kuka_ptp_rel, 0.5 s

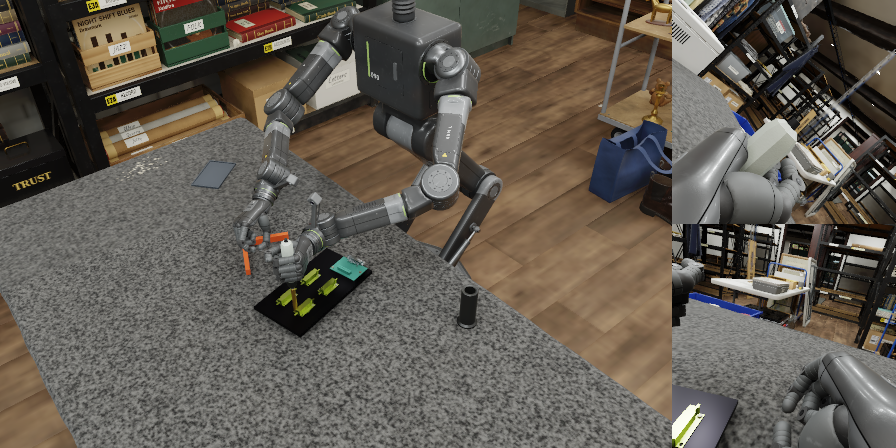R joints 60 0 -71 56 12 -32 78, 646 145 93, 26 51 -82, 94 5 33, 1, tips 17 35 107, 18 59 107, 6 43 74, -10 40 67, -21 39 60. L joints 51 33 -64 68 131 55 15, 715 293 191, 96 -28 4, -27 -95 -14, 0, tips 34 -65 102, 20 -41 64, 6 -39 65, -10 -35 60, -22 -33 58. Torso joints 293. Base. Camera 1222 1295 1155, -46 -64 -61, -78 62 -5

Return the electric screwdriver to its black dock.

R: PTP_REL {A1 -0.24, A2 0.26, A3 0.08, A4 0.57, A5 -0.35, A6 -0.17, A7 0.20}
R: GRIP(1.7)
L: PTP_REL {A1 1.32, A2 2.00, A3 0.50, A4 4.49, A5 3.70, A6 0.77, A7 -4.29}
SET_torso({t1 1.0})
